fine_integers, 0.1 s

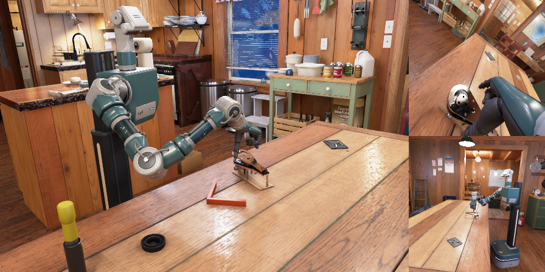R 535 67 112, -2 6 -100, 37 93 5, 72, tips 15 -12 123, 15 106 124, 7 44 74, -10 41 66, -21 39 60. Base. Camera 968 -1055 558, -46 84 -30, 88 47 -4
53455,6746,11220,-5905,-30548,-815,7153,1523,-1188,12263,1512,10567,12368,665,4363,7403,-997,4069,6598,-2133,3936,5985,0,0,0

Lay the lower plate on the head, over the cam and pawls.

53178,6971,11130,-5905,-30548,-816,7164,1530,-1201,12259,1521,10525,12349,666,4364,7415,-997,4069,6604,-2120,3937,5997,6,12,0
